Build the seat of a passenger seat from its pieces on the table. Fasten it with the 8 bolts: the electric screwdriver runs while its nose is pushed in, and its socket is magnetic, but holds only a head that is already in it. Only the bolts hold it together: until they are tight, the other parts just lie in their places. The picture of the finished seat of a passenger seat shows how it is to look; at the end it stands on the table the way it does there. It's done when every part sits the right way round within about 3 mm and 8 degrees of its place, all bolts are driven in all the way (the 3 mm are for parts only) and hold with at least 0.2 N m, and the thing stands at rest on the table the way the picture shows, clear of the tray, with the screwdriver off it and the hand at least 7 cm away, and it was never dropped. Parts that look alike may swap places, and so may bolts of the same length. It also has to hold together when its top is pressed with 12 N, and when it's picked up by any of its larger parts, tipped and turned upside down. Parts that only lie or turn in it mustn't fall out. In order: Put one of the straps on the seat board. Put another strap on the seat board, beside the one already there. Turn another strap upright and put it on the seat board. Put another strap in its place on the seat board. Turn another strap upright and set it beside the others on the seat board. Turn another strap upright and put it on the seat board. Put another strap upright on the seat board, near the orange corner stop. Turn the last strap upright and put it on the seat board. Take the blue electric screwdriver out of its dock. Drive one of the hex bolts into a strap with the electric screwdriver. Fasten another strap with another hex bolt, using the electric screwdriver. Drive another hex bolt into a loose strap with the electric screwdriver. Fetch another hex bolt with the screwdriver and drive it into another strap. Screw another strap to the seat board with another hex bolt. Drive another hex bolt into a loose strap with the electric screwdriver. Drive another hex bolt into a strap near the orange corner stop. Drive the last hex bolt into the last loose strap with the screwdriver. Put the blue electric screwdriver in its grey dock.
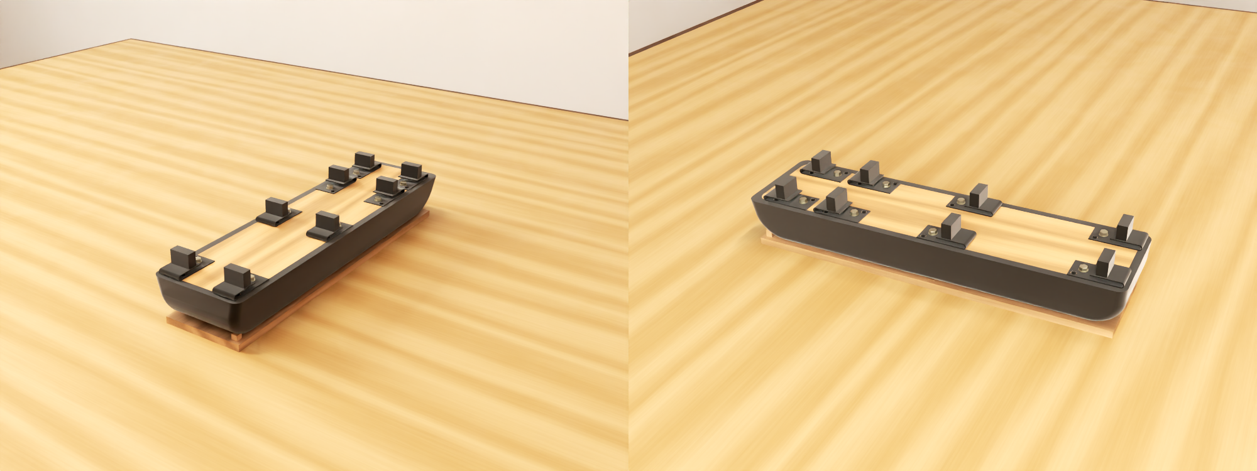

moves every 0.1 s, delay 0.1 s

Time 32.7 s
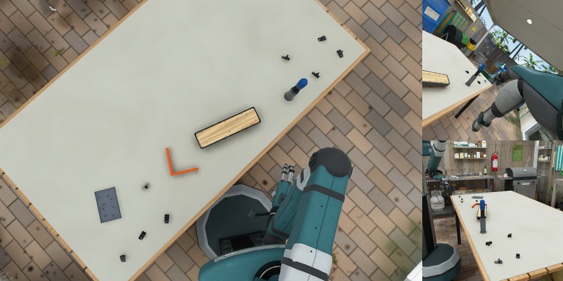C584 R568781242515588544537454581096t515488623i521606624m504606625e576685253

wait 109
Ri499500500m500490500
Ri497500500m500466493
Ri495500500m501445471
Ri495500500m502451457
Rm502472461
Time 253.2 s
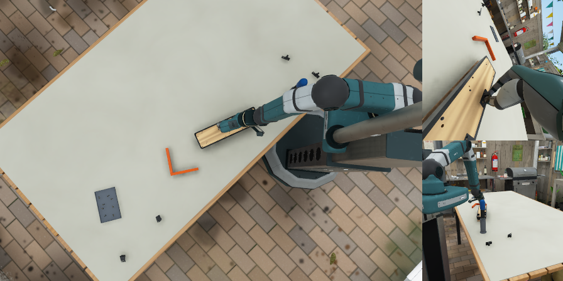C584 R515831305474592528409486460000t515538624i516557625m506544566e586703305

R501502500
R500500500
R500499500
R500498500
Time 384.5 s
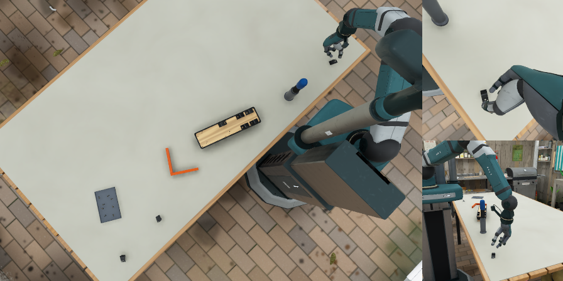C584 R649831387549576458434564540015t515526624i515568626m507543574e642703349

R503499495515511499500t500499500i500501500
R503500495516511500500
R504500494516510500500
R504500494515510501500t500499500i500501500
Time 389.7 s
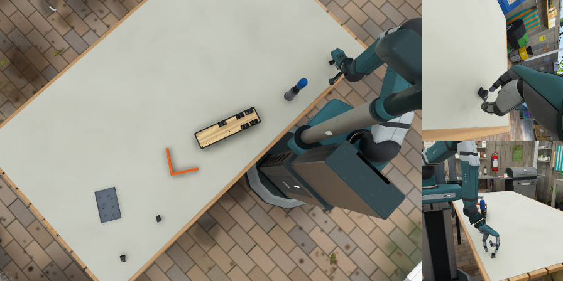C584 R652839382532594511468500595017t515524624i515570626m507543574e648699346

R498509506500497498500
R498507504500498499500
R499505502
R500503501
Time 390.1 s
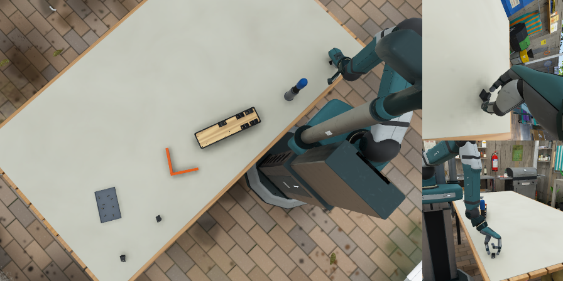C584 R652842384534593512465500594017t515524624i515570626m507543574e647703348

hold
hold
Rt501504500i500495500
hold
Rt500504500i500494500
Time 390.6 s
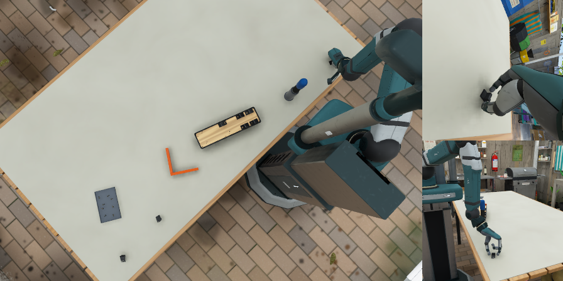C584 R652843385534593512465500594016t515525624i515569626m507543574e647704349

Rt500504500i500494500
Ri500494500
Rt500504500i501494500
Rt500504500
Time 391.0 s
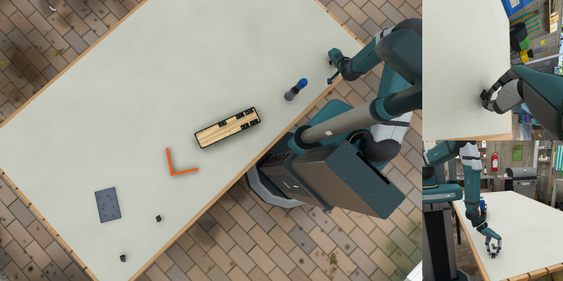C584 R652843385534593512465500594007t515530624i515562626m507543574e647704349

Rt500502499i501496498
Rt500506498i501492497m500500498
Rt501510497i502489496m500500497
Ri501490497m500500497
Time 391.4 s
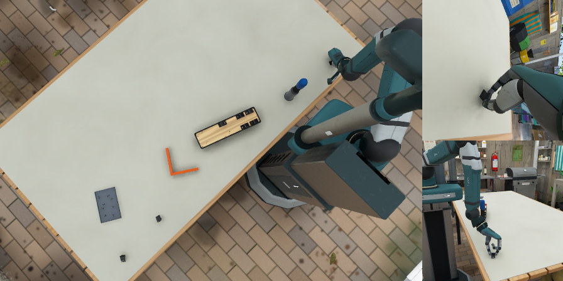C584 R652842385534593512465500594006t515530624i516559625m507543574e647704349

Rm500500497
Rm500500497
Rm500500497
Rm500500497
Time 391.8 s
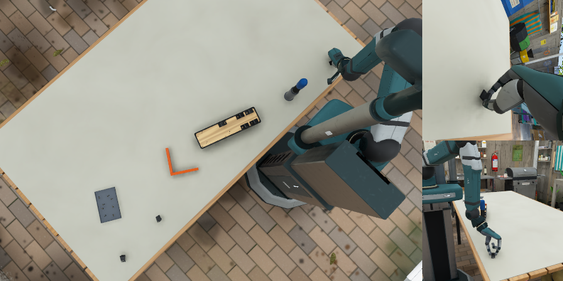C584 R652843385534593512465500594005t515530624i516558625m507544569e647704349

Rm500500497
Rm500500497
Rm500500497
Rm500500497
hold
Rm500501498
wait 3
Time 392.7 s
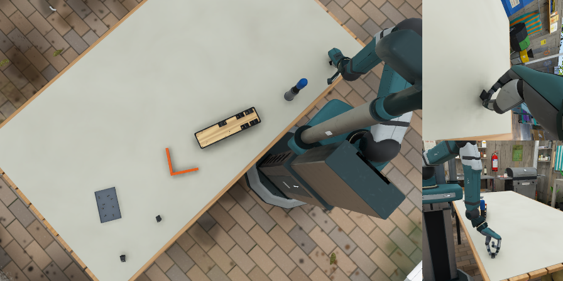C584 R652843385534593512465500594006t515530624i516558625m507545563e647704349

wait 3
Rt502511497
hold
hold
Rt501510497
hold
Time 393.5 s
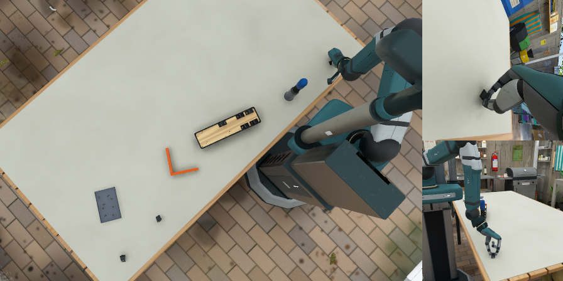C584 R652843385534593512465500594006t516531624i516559625m507545563e647704349

hold
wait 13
R500499500
R500498500
R500495501
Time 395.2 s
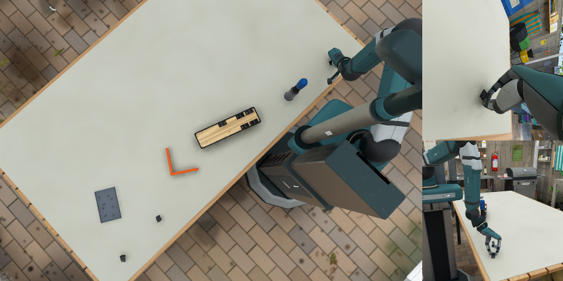C584 R652842385534593512465500594006t516531624i516559625m507545563e647704349

R500489503
R501483508
R503476516
R504470523
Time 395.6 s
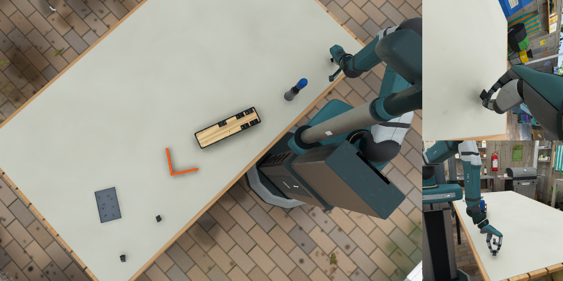C584 R652837387534593512465500594006t516531624i516559625m507545563e647699347

R504466529
R505465533
R505465535500500499500
R505465536
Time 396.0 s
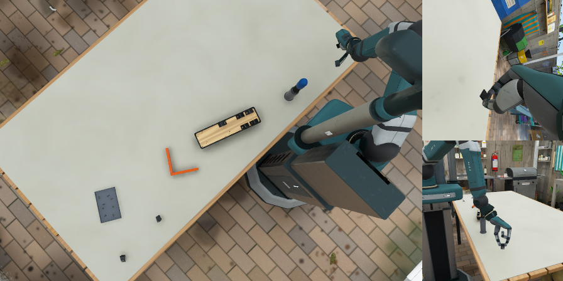C584 R654822400534593512465500594006t516531624i516559625m507545563e647689340

R505466536
R506466537500500499500
R506468538
R506470539
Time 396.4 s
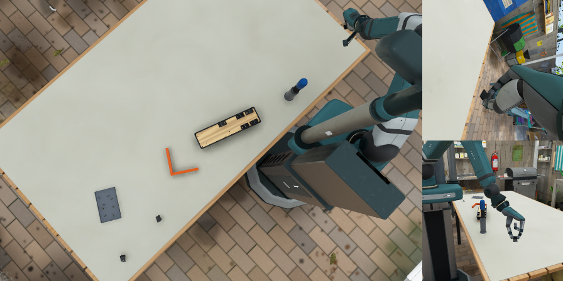C584 R656808416535593512465501594006t516531624i516559625m507545563e647684336

R505472540500499499500
R505475539
R505478536
R504482530
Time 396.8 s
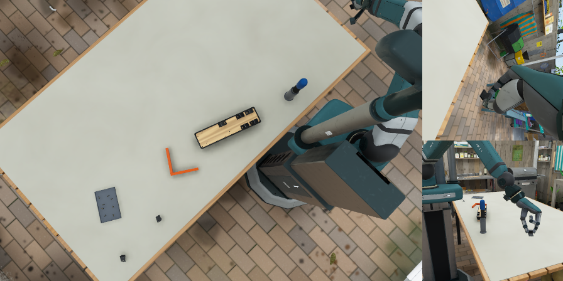C584 R658796433535593512464502593006t516531624i516559625m507545563e647684337

R502488521
R501493513
hold
hold
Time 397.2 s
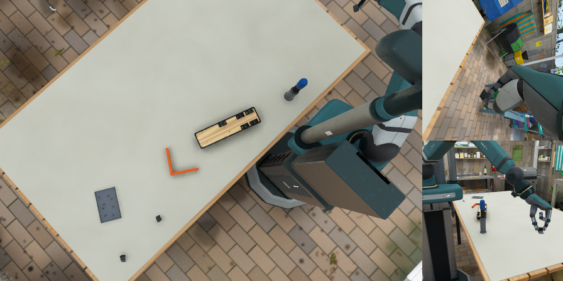C584 R659791441535593512464502593006t516531624i516559625m507545563e647687339

R500500500
hold
hold
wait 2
Rt500510497 B498500500
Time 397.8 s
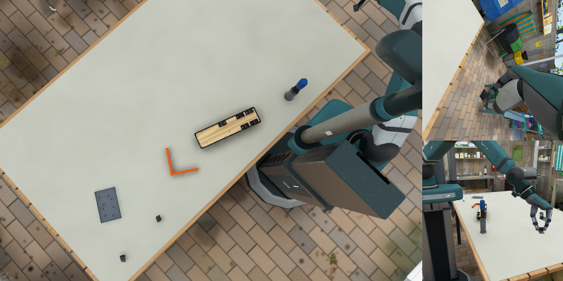C584 R659792441536593512464501593006t516531624i516559625m507545563e647688339

B493500500
B487500500
B481500500
B475500500
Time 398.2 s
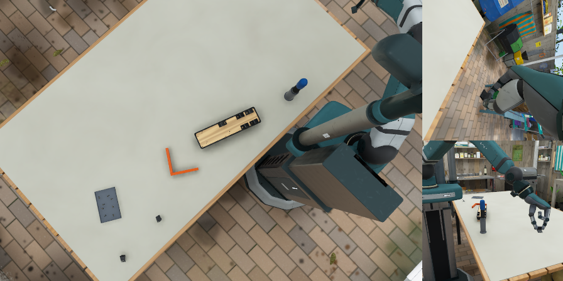C584 R656792439535593512464501593005t515531624i516559625m507545563e645688337

R500499499 B469500501
R499499499 B464500501
B459500501
B454500501
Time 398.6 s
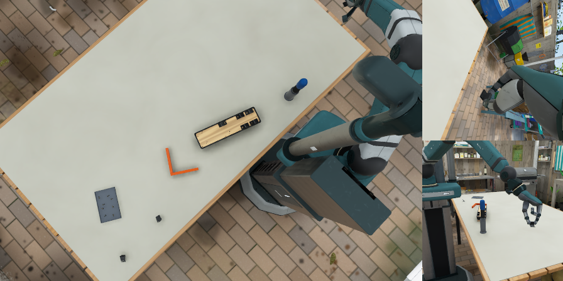C584 R646791429535593512464501593005t515531624i516559625m507545563e636688328

B449500501
R500499499 B445500500
B441500500
B438500501
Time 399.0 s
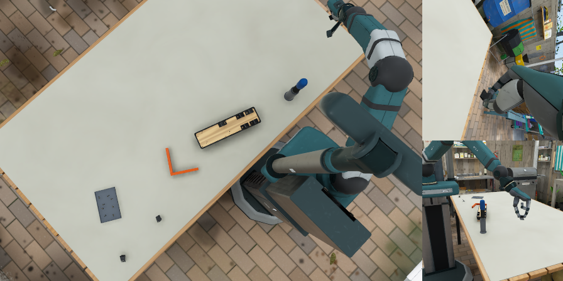C584 R630791413535593512464501593005t515531624i516559625m507545563e620688313

R499500500t501510497 B434500501
B431500501
B429500501
B428500501
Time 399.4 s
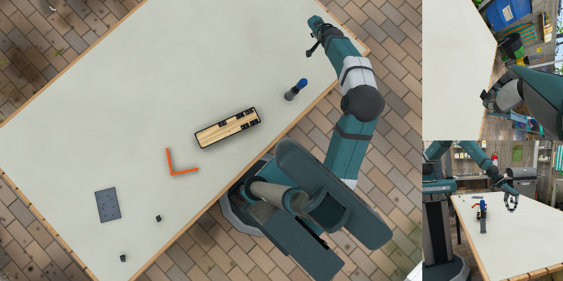C584 R609792393535593513463501593005t515531624i516559625m507545563e600688293

B427500501
B426500501
B426500501
B426500501
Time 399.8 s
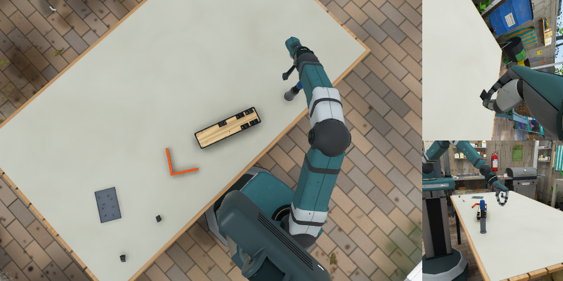C584 R586792371535593513463501593005t515531624i516559625m507545563e578688271

B427500501
B427500501
B429500501
B431500501
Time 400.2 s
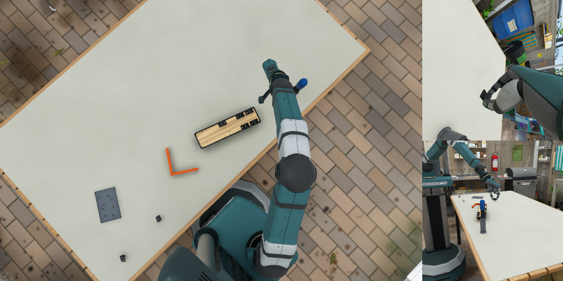C584 R563792348535593513463501593005t515531624i516559625m507545563e555688249

B434500501
B437500501
B441500501
B445500501
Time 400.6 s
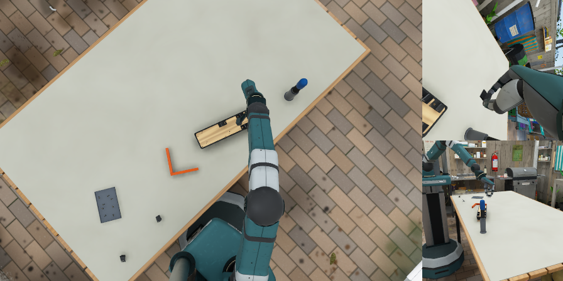C584 R542791328535593513463501593005t515531624i516559625m507545563e535688229

R501500500 B449500501
B453500501
Rt502510497 B458500500
R501500500 B463500500
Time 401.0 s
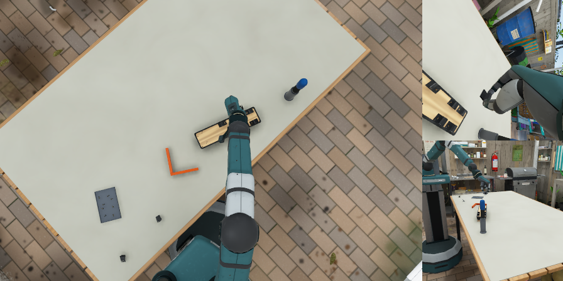C584 R527791313535593513462501593005t515531624i516559625m507545563e519687213

B469500500
B474500500
B480500500
B486500500
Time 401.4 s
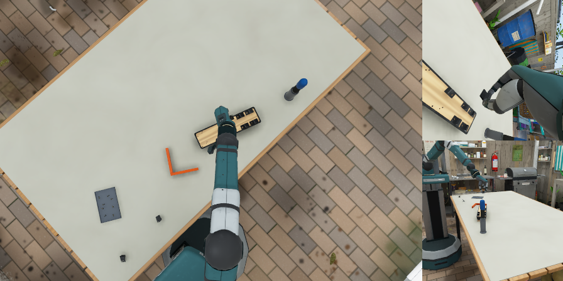C584 R518791304535593513462501593005t516531624i516559625m507545563e509687203

B492500500
R501501501
Rt500510497
hold
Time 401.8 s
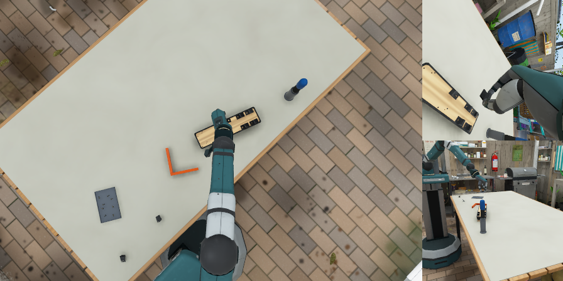C584 R516791302535593513462501593005t516531624i516559625m507545563e506688200

hold
hold
hold
hold
hold
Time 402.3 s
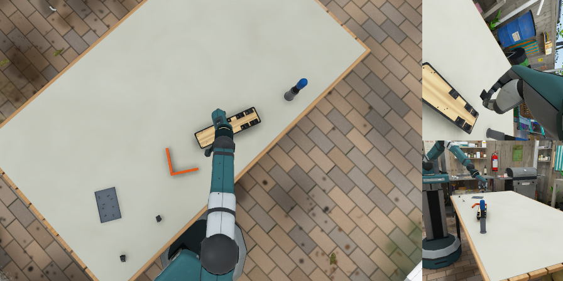C584 R516792302535593513462501593005t516531624i516559625m507545563e506688200

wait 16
R500501500
R501506498
R501514496500499499500t501510498
R502527493
R502539489501498498500
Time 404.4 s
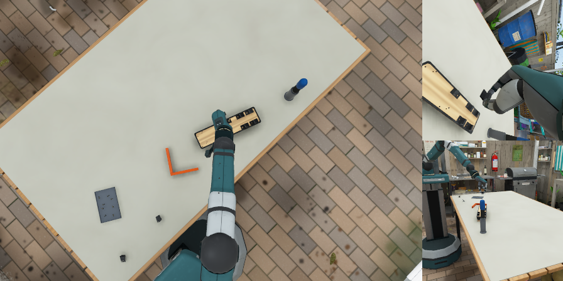C584 R516794301536592513462502592005t516531624i516559625m507545563e506689201

R503547487501498497500t501510497
R504549487500498497500
R504546489500498498500
R504538491501498498500
